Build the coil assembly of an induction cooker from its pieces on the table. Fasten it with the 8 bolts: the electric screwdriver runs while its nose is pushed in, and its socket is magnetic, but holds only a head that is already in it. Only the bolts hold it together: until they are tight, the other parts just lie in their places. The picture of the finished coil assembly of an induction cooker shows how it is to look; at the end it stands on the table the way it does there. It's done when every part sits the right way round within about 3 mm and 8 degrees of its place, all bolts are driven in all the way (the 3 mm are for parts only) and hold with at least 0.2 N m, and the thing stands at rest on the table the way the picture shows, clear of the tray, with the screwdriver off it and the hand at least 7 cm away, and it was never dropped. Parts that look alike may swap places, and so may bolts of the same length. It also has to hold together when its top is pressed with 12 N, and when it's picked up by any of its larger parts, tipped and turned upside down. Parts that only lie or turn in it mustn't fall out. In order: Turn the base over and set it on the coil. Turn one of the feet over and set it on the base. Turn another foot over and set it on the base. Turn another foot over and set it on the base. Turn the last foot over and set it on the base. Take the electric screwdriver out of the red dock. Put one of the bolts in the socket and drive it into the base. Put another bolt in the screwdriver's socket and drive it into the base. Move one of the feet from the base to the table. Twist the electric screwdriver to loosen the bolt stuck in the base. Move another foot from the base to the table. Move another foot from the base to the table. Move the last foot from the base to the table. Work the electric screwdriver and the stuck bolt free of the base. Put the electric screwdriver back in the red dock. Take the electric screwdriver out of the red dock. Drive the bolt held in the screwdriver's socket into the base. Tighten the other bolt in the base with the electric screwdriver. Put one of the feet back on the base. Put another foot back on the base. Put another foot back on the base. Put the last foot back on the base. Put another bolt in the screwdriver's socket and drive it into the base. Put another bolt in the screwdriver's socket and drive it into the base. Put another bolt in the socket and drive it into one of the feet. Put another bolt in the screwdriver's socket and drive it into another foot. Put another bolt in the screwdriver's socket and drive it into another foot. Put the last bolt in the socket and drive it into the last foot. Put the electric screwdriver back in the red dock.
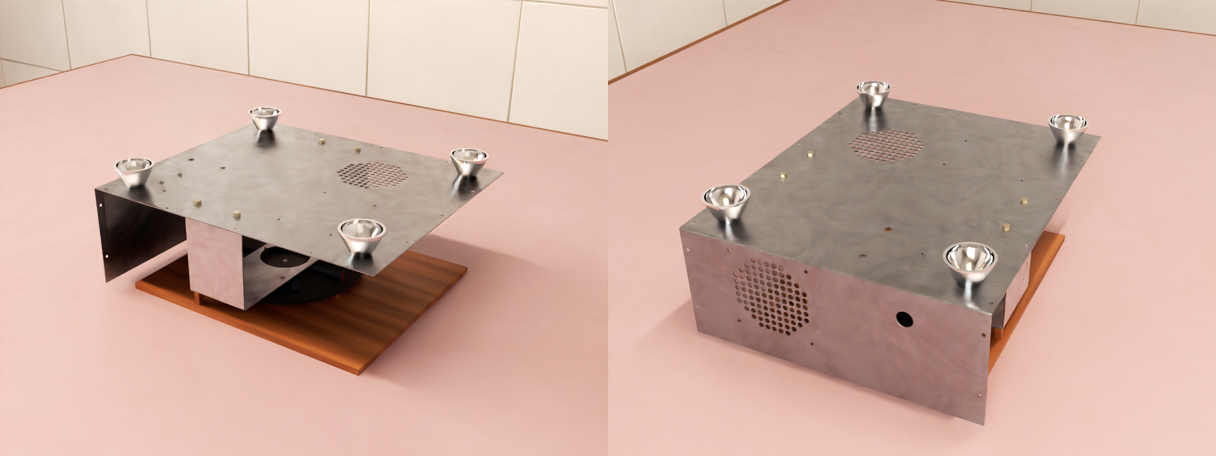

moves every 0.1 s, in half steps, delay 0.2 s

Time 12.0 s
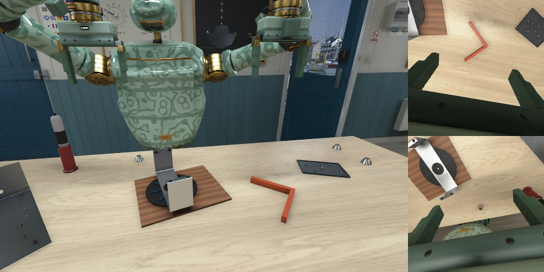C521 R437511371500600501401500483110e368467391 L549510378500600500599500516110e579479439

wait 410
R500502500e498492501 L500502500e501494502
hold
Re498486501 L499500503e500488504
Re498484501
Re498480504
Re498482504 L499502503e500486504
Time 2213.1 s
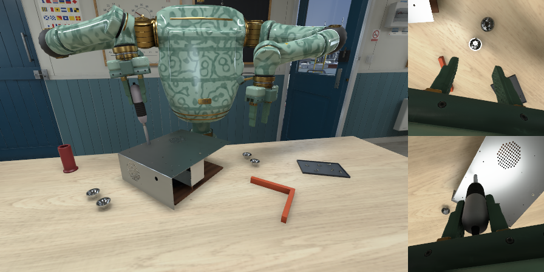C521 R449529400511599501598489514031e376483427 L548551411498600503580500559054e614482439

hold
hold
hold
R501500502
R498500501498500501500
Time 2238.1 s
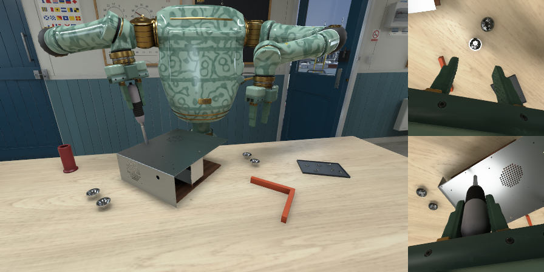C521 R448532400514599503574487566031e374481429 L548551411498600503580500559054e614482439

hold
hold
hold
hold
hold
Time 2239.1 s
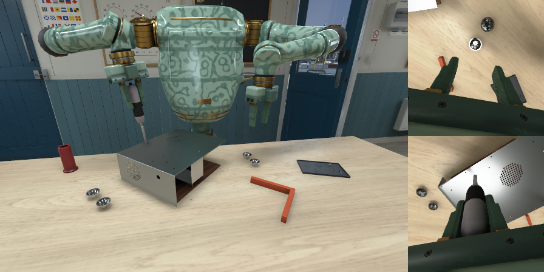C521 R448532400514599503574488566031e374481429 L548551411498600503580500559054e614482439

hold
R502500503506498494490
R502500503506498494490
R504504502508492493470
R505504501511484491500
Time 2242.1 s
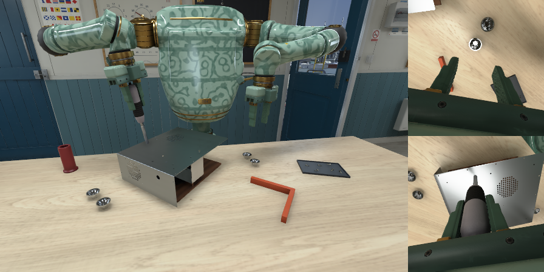C521 R448532399513599510549485586030e376481426 L548551411498600503580500559054e614482439

R503502501511490496500
R503502501511482496500
R503502501511480496500
R503502501510480497500
R503502501510480497500
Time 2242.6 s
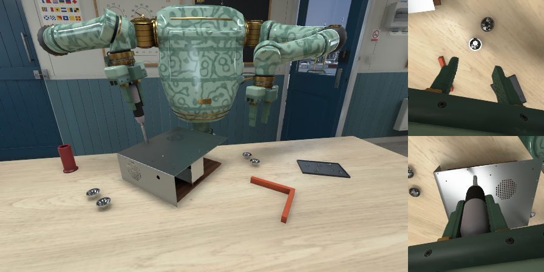C521 R449532398512599512538484591031e378481425 L548551411498600503580500559054e614482439

R503502501510478497500
R504502500510478497500
R503502501511482498500
R502502503509488499500
R501502502
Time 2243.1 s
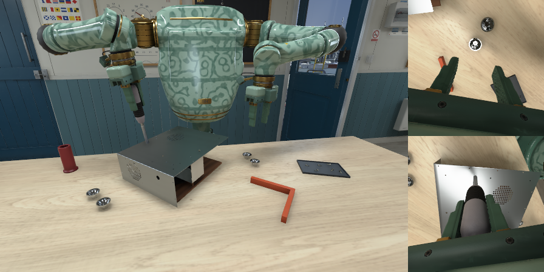C521 R449532398510599514522484596030e379480422 L548551411498600503581500559054e614482439

hold
hold
hold
hold
hold
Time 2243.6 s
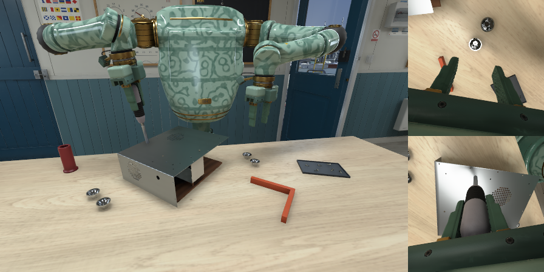C521 R449532397510598515520483596031e379480422 L548551411498600503580500559054e614482439

hold
hold
hold
hold
hold
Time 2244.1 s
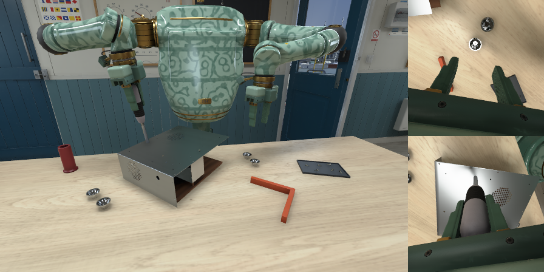C521 R449532397510598515521483596031e379480422 L548551411498600503580500559054e614482439

hold
hold
hold
hold
hold
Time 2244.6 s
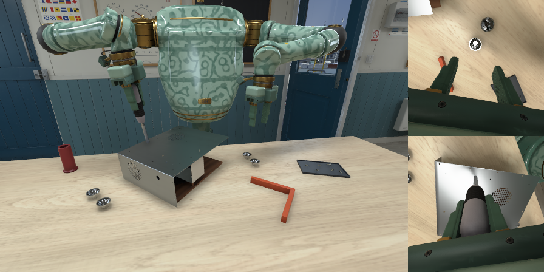C521 R450532398510598515520483596031e380480422 L548551411498600503580500559054e614482439

R500504500507492500500
R501504502508484502500
R502504499508480502500
R503502498508478502500
R503502498508478502500
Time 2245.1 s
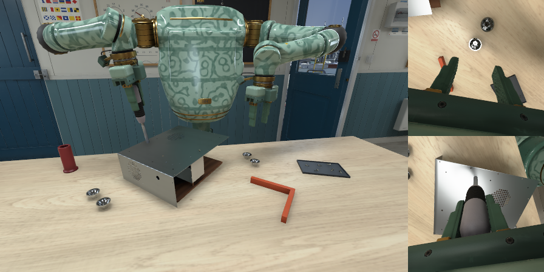C521 R450532397508598516510483598031e381480421 L548551411498600503581500559054e614482439

R503502498508478502500
R503502498509478499500
R504502500510480501500
R504502500510486501500
hold
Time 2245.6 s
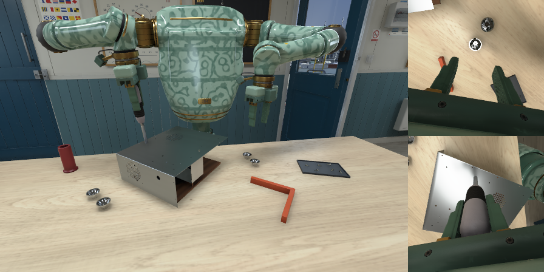C521 R450532397504599515491485598031e382479419 L548551411498600503581500559054e614482439

hold
hold
hold
hold
hold
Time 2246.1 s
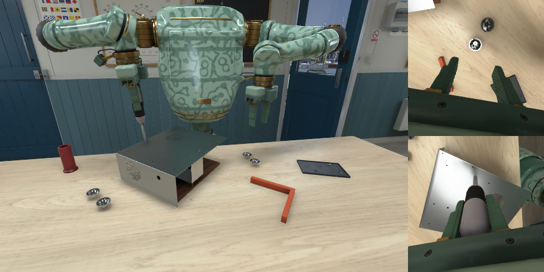C521 R450532396505599516490484598031e383478419 L548551411498600503580500559054e614482439

hold
hold
R501504502509500504500
hold
hold
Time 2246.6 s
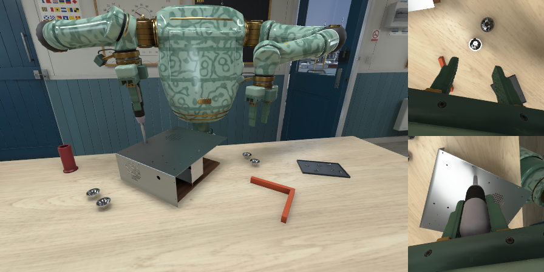C521 R451532396505599516490485598031e383478419 L548551411498600503580500559054e614482439

hold
hold
hold
hold
hold
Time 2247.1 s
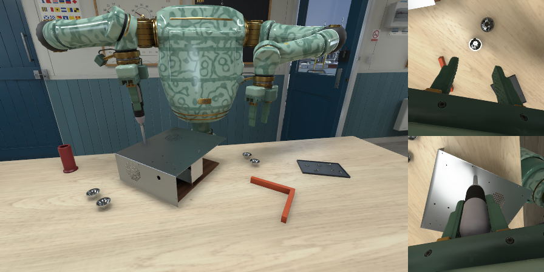C521 R451532396505599515490485598031e383478419 L548551411498600503580500559054e614482439

R503502501514494501500
R505502501520486498500
R504504502514480501500
R504504502514480501500
R501504502512480504500
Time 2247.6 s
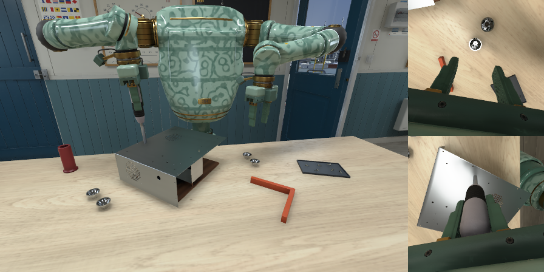C521 R451532396504599517481484597031e384478418 L548551411498600503580500559054e614482439

R501504502511482507500
R501504502511482510500
R501504502512482509500
R498504501512488509500
R496506500511496510500
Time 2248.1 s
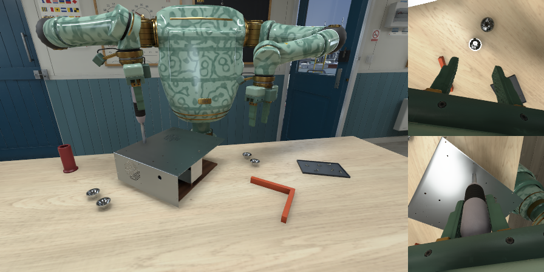C521 R452531396502598518462485591032e385477416 L548551411498600503580500559054e614482439

hold
R497508502
hold
hold
hold
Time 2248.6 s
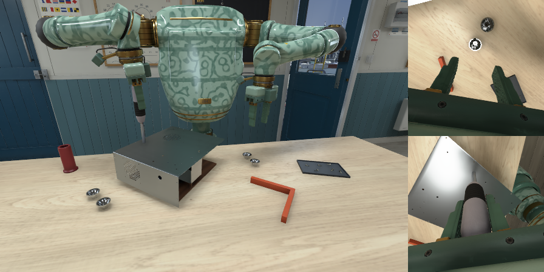C521 R452531396503599517459486590032e385477416 L548551411498600503581500559054e614482439

hold
hold
hold
hold
hold
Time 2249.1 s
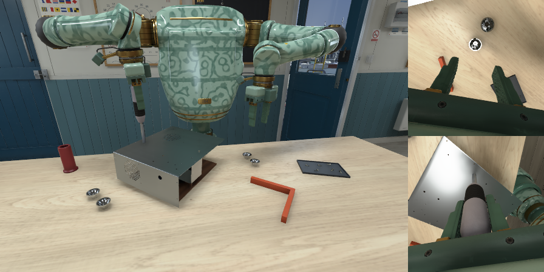C521 R452531396501599516460485591032e385476416 L548551411498600503581500559054e614482439

hold
hold
hold
R500506504514498508500
R499508505
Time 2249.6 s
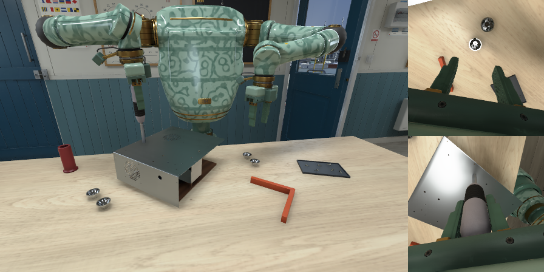C521 R452531396501599516460485591032e385476416 L548551411498600503580500559054e614482439

hold
hold
hold
hold
hold
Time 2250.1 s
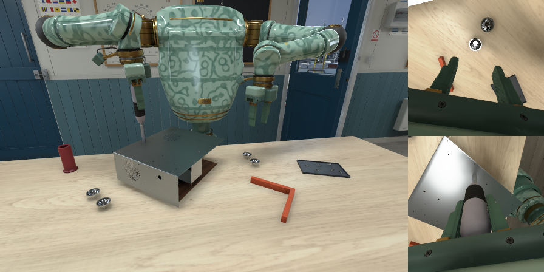C521 R452531396501599516460485590032e385476416 L548551411498600503580500559054e614482439

hold
hold
hold
hold
hold
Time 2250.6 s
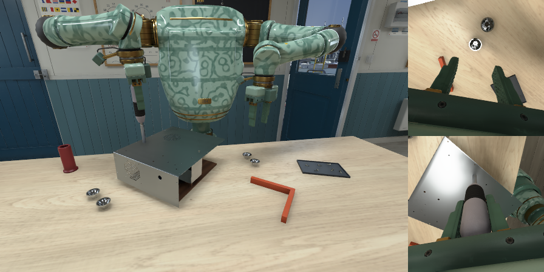C521 R452531396500599516460485590032e385476416 L548551411498600503580500559054e614482439

hold
hold
hold
hold
hold
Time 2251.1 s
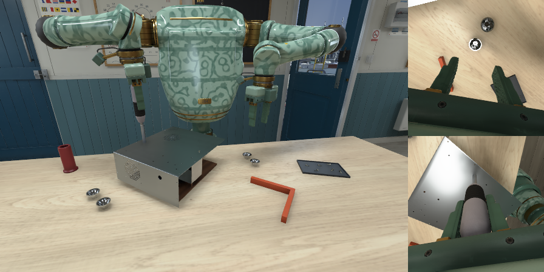C521 R452531396501599517460485590032e385476416 L548551411498600503580500559054e614482439

hold
hold
hold
hold
hold
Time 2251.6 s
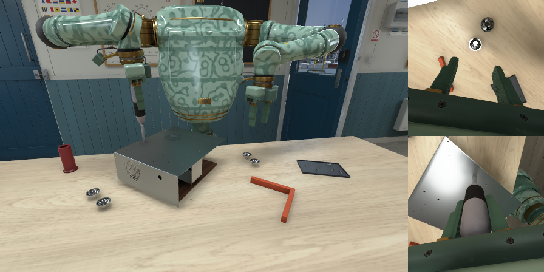C521 R452531396501599517460485590031e386476416 L548551411498600503580500559054e614482439

hold
hold
R498504504511500507500
R496502505
R496500505510500506500
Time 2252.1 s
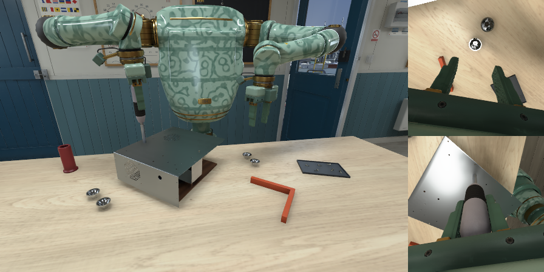C521 R452531396501599516460485590031e385476416 L548551411498600503580500559054e614482439

R496498505509498507500
R496498505509498507500
R495498508509500507500
hold
hold
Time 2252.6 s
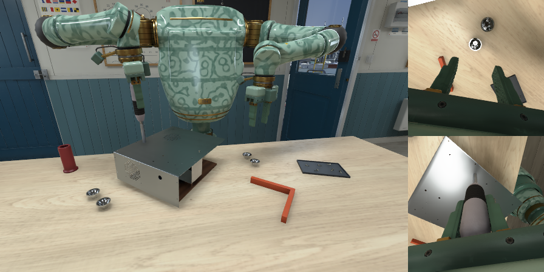C521 R452530396503599514460488591031e384476417 L548551411498600503580500559054e614482439

hold
hold
R499498505515498510500
hold
R497500507
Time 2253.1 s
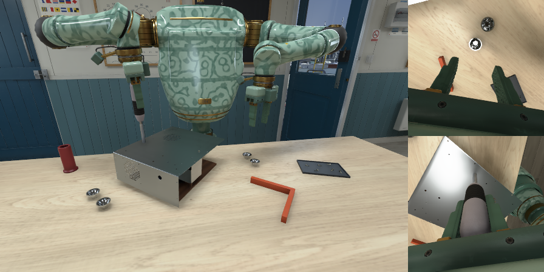C521 R452530396502599516460486590031e384476417 L548551411498600503580500559054e614482439

hold
hold
hold
hold
hold
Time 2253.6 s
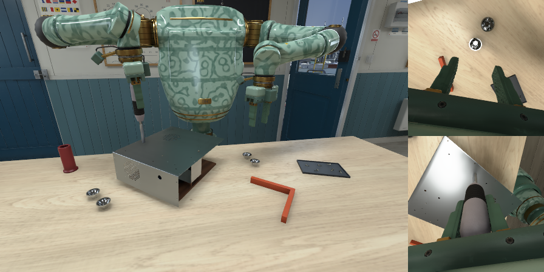C521 R452530396502599516459486590031e384476417 L548551411498600503580500559054e614482439

R497498507509500507500
hold
R498498504
R499498503510498506500
R498498501
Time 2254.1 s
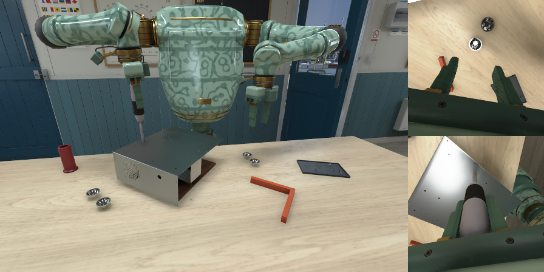C521 R451531396501599516460486590031e384476417 L548551411498600503580500559054e614482439

hold
R498498504509500504500
hold
R499498505510500506500
R500498504
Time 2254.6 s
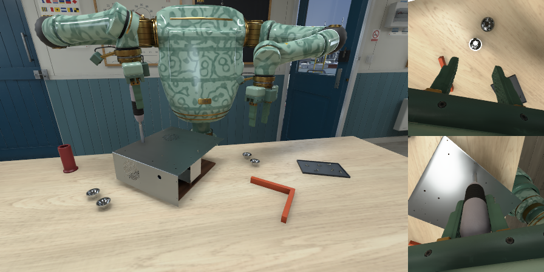C521 R451531396502598517459485590031e384476417 L548551411498600503580500559054e614482439

hold
hold
hold
hold
hold
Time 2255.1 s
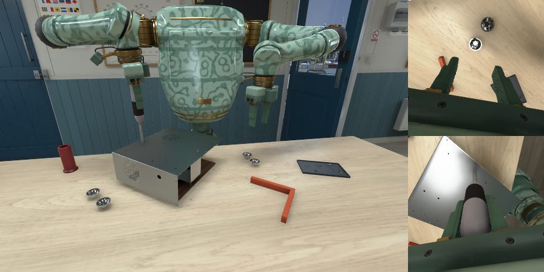C521 R451531396501598518459484590031e385476416 L548551411498600503581500559054e614482439

R499498505507500503500
hold
R499498503505500501500
hold
R499496503504500502500
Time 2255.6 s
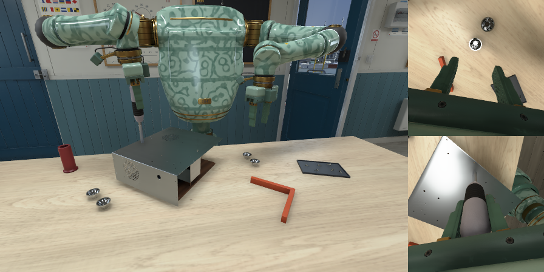C521 R451531396501598518460484590031e385476416 L548551411498600503580500559054e614482439

hold
R499498503503500501500
R501496502
hold
hold
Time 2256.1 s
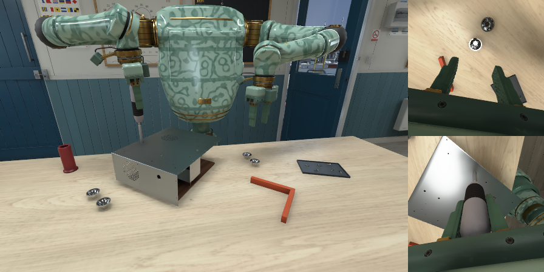C521 R451531396501598517460485590031e384476417 L548551411498600503580500559054e614482439

hold
hold
R501500502498500497500
R501496502
hold
